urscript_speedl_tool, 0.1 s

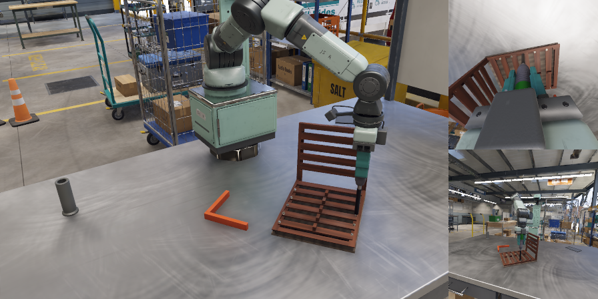R 320 490 843, 1 100 0, -40 0 -92, 29. Camera 656, -3 44 90, 100 6 0

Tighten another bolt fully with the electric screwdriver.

speedl(in_tool([0.002, -0.002, 0.003, 0.00, 0.00, 0.00]), a=5)
rq_move(255)
